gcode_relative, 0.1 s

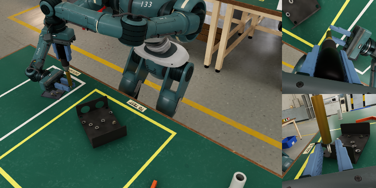R 429 -121 116, -17 99 0, 99 17 0, 24. L 430 -111 272, -1 -1 -100, 33 -94 1, 36. Base. Camera 961 697 867, -59 -47 -65, -62 79 -1

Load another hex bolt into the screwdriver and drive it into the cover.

T1 G91 G1 X0.0 Y0.0 Z0.0 A0.0 B0.0 C0.0 S24.0
T2 G91 G1 X0.0 Y0.0 Z0.0 A0.0 B0.0 C0.0 S0.0
